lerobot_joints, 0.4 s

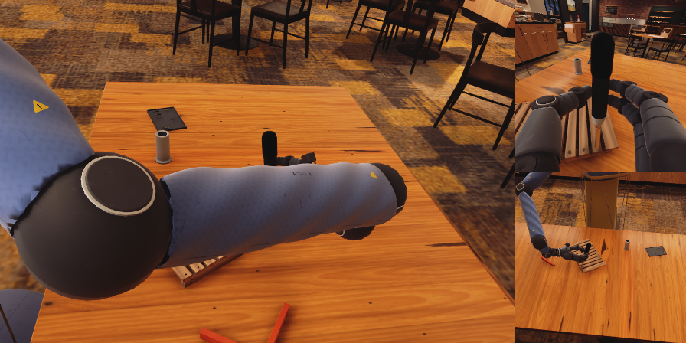R joints 40 57 -55 73 -64 52 99, 725 -360 174, 1 96 -27, 100 -1 0, 23, tips 0 -23 176, 15 22 178, -15 22 178. Torso joints 864. Base. Camera 275 -962 708, 46 67 -58, 86 -50 10
{"j1.pos": 40.3, "j2.pos": 56.6, "j3.pos": -55.3, "j4.pos": 73.0, "j5.pos": -64.1, "j6.pos": 52.4, "j7.pos": 98.6, "grip.pos": 15, "thumb_x.pos": 0.0, "thumb_y.pos": -23.2, "thumb_z.pos": 176.3, "index_x.pos": 15.2, "index_y.pos": 21.9, "index_z.pos": 177.5, "middle_x.pos": -15.2, "middle_y.pos": 22.3, "middle_z.pos": 177.8, "t1.pos": 864.1, "forward.pos": 0.0, "left.pos": 0.0, "turn_left.pos": 0.0}

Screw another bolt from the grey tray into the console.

{"j1.pos": 40.5, "j2.pos": 57.7, "j3.pos": -54.2, "j4.pos": 79.6, "j5.pos": -62.6, "j6.pos": 41.5, "j7.pos": 104.6, "grip.pos": 5, "thumb_x.pos": 0.0, "thumb_y.pos": -1.9, "thumb_z.pos": 168.1, "index_x.pos": 15.2, "index_y.pos": 3.7, "index_z.pos": 170.8, "middle_x.pos": -15.2, "middle_y.pos": 4.5, "middle_z.pos": 171.7, "t1.pos": 865.0, "forward.pos": 0.0, "left.pos": 0.0, "turn_left.pos": 0.0}
